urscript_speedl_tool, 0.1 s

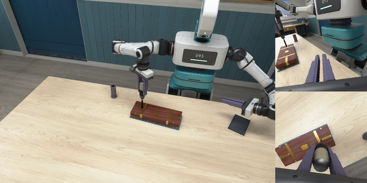R 32 753 949, 0 100 0, -61 0 79, 37. L 529 794 917, -70 25 67, 69 -1 73, 9. Base. Camera 938, 0 62 78, 100 0 0

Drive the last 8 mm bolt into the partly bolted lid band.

speedl(in_tool([-0.001, 0.001, 0.014, 0.00, 0.00, 0.00]), a=5) # right
rq_move(255) # right
speedl(in_tool([0.000, 0.000, 0.000, 0.00, 0.00, 0.00]), a=5) # left
rq_move(236) # left
set_base([0.000, 0.000, 0.00])
